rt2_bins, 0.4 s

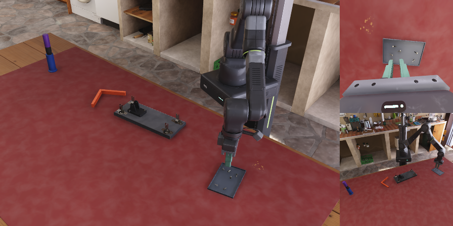R 426 448 72, 0 0 -100, 73 68 0, 17. Base. Camera 1079 1170 971, -40 -70 -59, -87 50 0

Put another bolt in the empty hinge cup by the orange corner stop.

0 123 110 117 129 128 131 215 128 128 128
